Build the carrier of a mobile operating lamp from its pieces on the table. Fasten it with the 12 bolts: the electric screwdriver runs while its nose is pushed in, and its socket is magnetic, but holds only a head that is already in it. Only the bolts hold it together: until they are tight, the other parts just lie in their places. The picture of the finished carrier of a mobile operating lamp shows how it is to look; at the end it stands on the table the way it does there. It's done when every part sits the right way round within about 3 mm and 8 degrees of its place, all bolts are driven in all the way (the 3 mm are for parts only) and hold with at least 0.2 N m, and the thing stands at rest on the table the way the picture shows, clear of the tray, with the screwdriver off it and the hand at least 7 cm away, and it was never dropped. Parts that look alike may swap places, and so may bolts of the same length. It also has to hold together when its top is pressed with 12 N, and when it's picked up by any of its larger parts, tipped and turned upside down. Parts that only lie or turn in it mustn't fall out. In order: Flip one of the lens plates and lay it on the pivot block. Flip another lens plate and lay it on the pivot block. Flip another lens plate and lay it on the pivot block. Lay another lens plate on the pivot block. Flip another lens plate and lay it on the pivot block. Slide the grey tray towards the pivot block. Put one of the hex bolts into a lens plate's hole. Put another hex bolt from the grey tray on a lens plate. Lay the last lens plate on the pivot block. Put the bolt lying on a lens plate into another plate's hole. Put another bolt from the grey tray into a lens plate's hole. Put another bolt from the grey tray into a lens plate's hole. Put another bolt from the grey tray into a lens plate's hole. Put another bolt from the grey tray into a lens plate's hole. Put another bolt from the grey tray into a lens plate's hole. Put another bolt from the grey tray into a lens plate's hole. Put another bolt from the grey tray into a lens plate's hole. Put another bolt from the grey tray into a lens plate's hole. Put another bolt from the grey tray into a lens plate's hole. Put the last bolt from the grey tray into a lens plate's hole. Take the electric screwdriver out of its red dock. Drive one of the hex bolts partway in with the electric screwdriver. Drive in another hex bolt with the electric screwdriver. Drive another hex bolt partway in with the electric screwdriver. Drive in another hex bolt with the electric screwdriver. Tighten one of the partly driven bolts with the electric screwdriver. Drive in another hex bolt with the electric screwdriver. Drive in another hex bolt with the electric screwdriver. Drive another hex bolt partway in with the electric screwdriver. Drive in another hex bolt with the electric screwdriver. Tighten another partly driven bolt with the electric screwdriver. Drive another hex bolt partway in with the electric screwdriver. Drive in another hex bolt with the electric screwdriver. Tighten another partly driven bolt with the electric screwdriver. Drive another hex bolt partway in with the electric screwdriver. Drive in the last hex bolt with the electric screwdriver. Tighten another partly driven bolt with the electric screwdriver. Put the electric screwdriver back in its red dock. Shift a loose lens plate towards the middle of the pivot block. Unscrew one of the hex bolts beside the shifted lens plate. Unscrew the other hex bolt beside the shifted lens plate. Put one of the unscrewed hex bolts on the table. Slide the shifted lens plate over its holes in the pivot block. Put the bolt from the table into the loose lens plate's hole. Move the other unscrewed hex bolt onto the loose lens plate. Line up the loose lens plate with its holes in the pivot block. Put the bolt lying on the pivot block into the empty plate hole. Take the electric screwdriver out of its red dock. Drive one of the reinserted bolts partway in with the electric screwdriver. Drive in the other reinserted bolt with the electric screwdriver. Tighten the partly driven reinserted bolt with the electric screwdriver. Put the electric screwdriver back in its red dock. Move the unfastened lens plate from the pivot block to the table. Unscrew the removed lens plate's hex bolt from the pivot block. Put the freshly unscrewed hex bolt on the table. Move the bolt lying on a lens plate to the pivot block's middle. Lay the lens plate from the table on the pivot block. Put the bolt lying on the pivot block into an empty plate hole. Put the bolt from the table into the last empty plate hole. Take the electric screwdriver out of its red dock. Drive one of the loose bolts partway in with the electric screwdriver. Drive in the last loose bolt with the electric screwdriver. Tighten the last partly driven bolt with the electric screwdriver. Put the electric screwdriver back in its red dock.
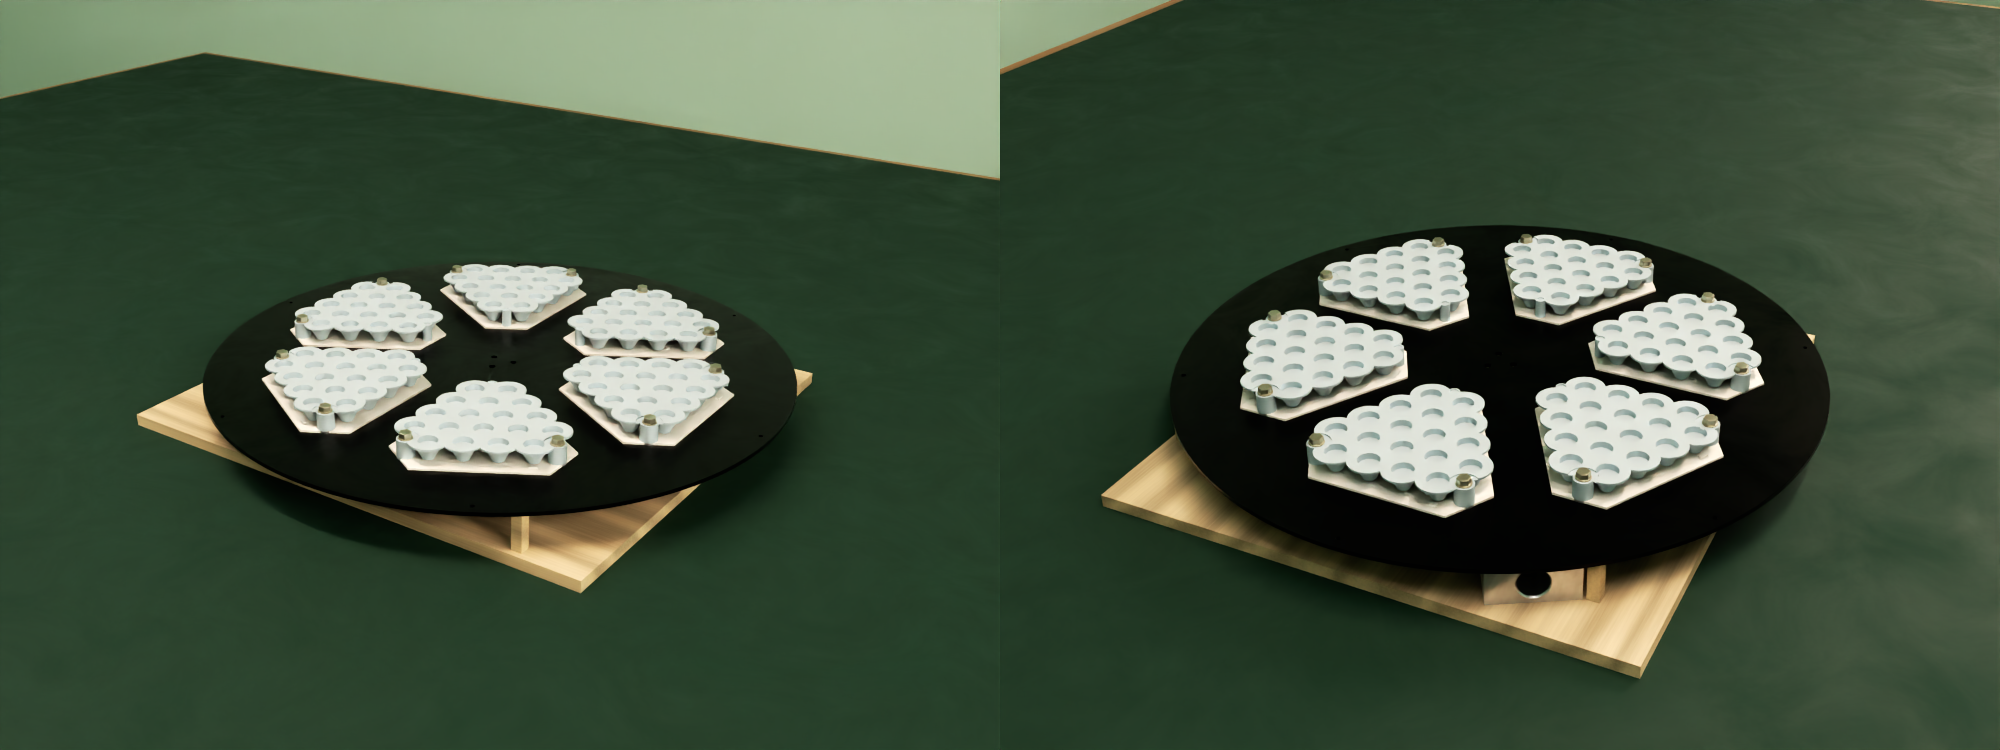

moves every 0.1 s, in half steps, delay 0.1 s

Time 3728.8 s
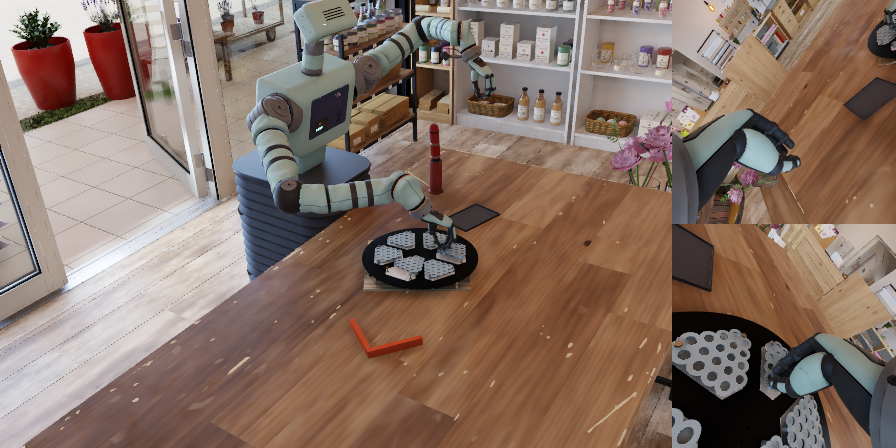C529 R554740645503600499599497484003t513531604i517547605m504546604e458697644 L605680767500600501433499574010t513473605i518449605m503450605e568648855

hold
hold
hold
Rm499513506
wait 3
Rm499514506
hold
